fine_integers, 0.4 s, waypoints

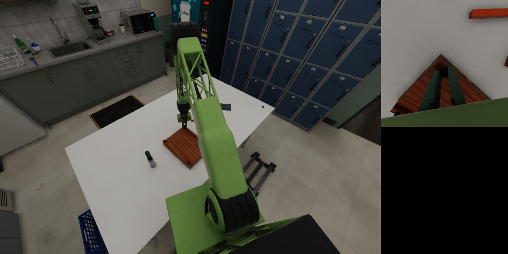R 758 -36 55, 0 0 -100, -9 -100 0, 17. Base. Head -19 50. Camera 13 169 964, 61 -21 -77, -33 -94 0
75807,-3573,5530,31376,-1487,-66,1688,0,0,0,-3349,8716

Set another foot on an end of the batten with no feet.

75829,-3498,5034,31375,-1488,-67,1374,7,-15,0,-3327,8723
